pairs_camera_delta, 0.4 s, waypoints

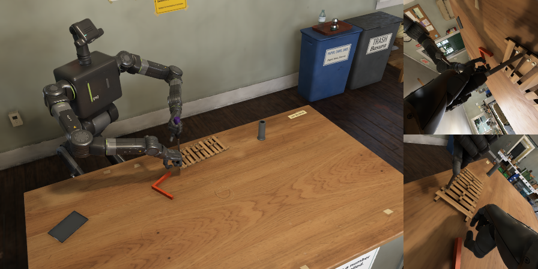R -140 165 1804, 5 80 59, 85 -35 40, 3, tips 18 34 106, 18 60 108, 6 43 75, -10 40 66, -21 39 59. L -91 0 1826, 68 62 -39, 73 -49 48, 0, tips 64 -97 79, 21 -29 73, 5 -27 62, -12 -25 57, -29 -45 74. Base. Camera 2001, -5 -80 -59

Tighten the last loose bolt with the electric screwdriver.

R: position x=+0 y=+0 z=+0 rotation rx=+0.0 ry=-0.1 rz=+0.1 thumb thumb_x=+0 thumb_y=+0 thumb_z=-1 index index_x=+0 index_y=+0 index_z=+0 middle middle_x=+0 middle_y=+0 middle_z=+0 ring ring_x=+0 ring_y=+0 ring_z=-1 little little_x=+0 little_y=+0 little_z=+0 | L: position x=+2 y=+10 z=+8 rotation rx=-0.8 ry=+0.1 rz=-0.7 thumb thumb_x=+1 thumb_y=+1 thumb_z=+1 index index_x=+1 index_y=+0 index_z=-4 middle middle_x=+0 middle_y=-2 middle_z=+0 ring ring_x=+0 ring_y=-1 ring_z=-2 little little_x=+0 little_y=+0 little_z=+0 | base forward=+0 left=+0 turn_left=+0.0
